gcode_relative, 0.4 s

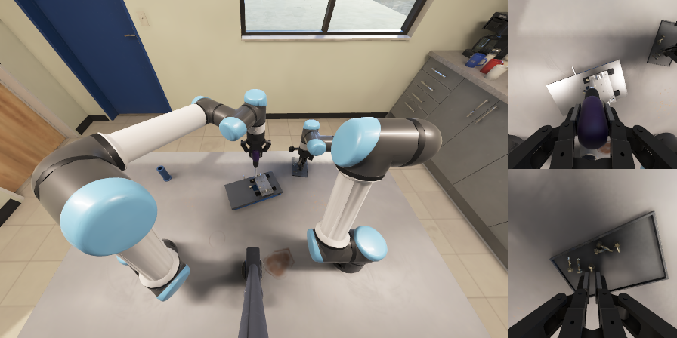R 544 -302 795, -16 -1 -99, 80 -58 -13, 8. L 447 -19 1024, 1 -1 -100, 0 -100 1, 34. Camera -86 -1 1616, 60 -1 -80, -1 -100 0

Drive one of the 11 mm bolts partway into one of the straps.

T1 G91 G1 X-0.1 Y1.0 Z-3.7 A0.0 B0.0 C0.0 S9.0
T2 G91 G1 X0.2 Y0.1 Z-5.6 A0.0 B0.0 C0.0 S24.6
